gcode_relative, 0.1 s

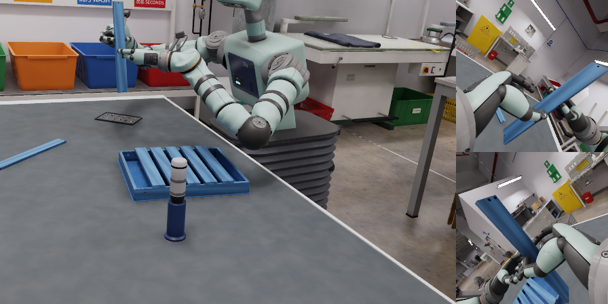R 580 -3 332, -25 97 0, 97 25 0, 17, tips 14 18 91, 15 57 91, 5 38 53. L 569 38 308, 26 -96 0, -96 -26 0, 29, tips 12 -11 105, 13 -68 105, 5 -37 62. Base. Camera 1020 1501 567, -46 -82 -35, -88 46 9

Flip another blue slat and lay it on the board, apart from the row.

T1 G91 G1 X0.0 Y0.0 Z0.0 A0.0 B0.0 C0.0 S2.2
T2 G91 G1 X0.9 Y-2.6 Z-0.2 A1.1 B0.0 C0.0 S28.9
